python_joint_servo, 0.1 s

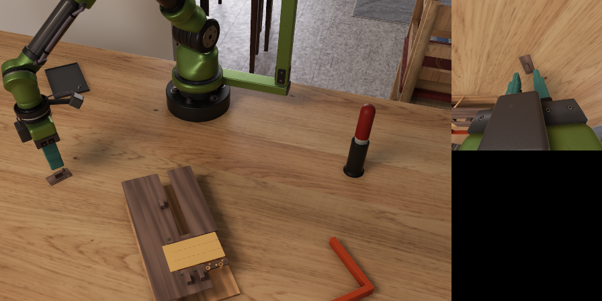R joints 21 32 -15 101 -2 61 -16, 362 -211 60, -2 8 -100, -68 -73 -5, 28. Camera 1050 395 856, -70 -21 -68, -29 96 1
arm.servo_j([0.359, 0.560, -0.256, 1.766, -0.038, 1.062, -0.283])
arm.gripper.move(0.028)

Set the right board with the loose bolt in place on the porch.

arm.servo_j([0.337, 0.561, -0.246, 1.808, -0.055, 0.940, -0.314])
